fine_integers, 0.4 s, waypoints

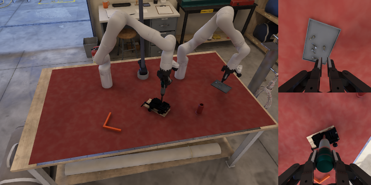R 392 66 250, 1 0 -100, 94 34 1, 34. L 266 623 91, -8 -9 -99, 76 -65 0, 12. Camera 1264 -256 1093, -69 12 -71, 17 98 0
39150,6636,24967,18014,25702,90,3362,26556,62301,9086,27964,12984,-1674,1200

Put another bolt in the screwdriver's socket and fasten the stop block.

39140,6546,24234,18044,25646,35,30,26566,62261,9095,28017,12826,-1766,1200
